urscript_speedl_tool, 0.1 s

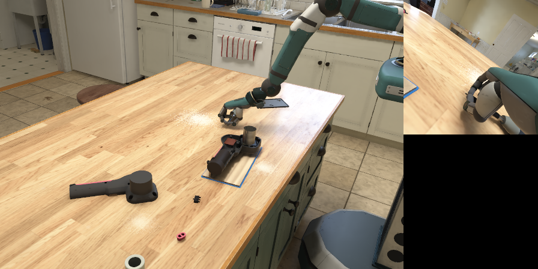R 130 642 1282, -25 96 -12, -92 -19 35, 0, tips 18 40 106, 19 53 108, 7 45 63. Base. Camera 653, 2 47 88, 100 -4 0

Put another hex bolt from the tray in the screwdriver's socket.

speedl(in_tool([-0.002, -0.004, -0.003, 0.41, -0.03, 0.09]), a=5)
rq_move(255)
set_thumb([0.000, 0.000, 0.000])
set_index([0.000, 0.000, 0.000])
set_middle([0.000, 0.000, 0.000])
set_base([0.000, 0.000, 0.00])
